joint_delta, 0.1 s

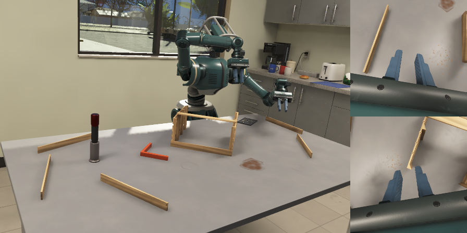R joints -34 147 56 99 -66 79 68, 487 -181 331, 36 -10 -93, -25 -97 0, 26. L joints 49 30 -33 102 -126 73 2, 589 105 172, 59 -51 -62, -65 -76 0, 25. Torso joints 290. Base. Camera 1710 -1431 589, -79 55 -28, 55 83 8

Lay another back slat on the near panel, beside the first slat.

L493506503487507487484500 B500500500
